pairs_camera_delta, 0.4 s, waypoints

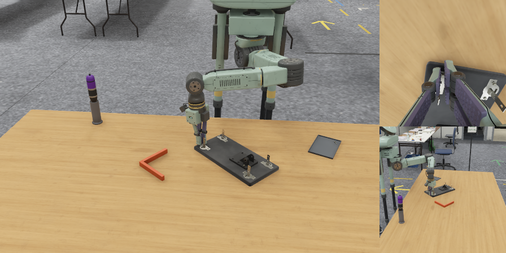R 42 55 1423, 9 88 47, 65 -41 64, 5. Base. Camera 788, -1 -87 -50

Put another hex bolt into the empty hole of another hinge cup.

position x=+0 y=+1 z=+0 grip=+15 | base forward=+0 left=+0 turn_left=+0.0
